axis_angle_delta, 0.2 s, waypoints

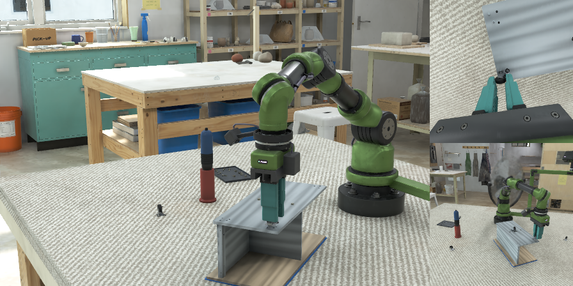R 489 268 158, -1 0 -100, -83 -56 1, 19. Camera 1087 1149 540, -46 -85 -23, -88 48 -2

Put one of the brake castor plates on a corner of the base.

position: 0.0 0.0 -0.5; rotation: -0.18 -0.98 0.00 0.2; gripper: 1.3
